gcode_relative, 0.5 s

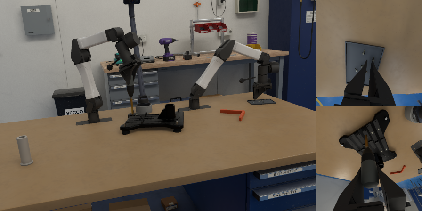R 213 -100 991, 24 31 -92, -80 60 0, 37. L 101 683 790, 1 0 -100, -96 28 -1, 11. Camera 1686 -300 1251, -94 22 -26, 24 97 -6

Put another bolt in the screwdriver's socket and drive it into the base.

T1 G91 G1 X0.0 Y0.0 Z0.0 A0.0 B0.0 C0.0 S27.4
T2 G91 G1 X-9.8 Y0.9 Z-3.6 A-0.2 B0.2 C0.4 S11.1
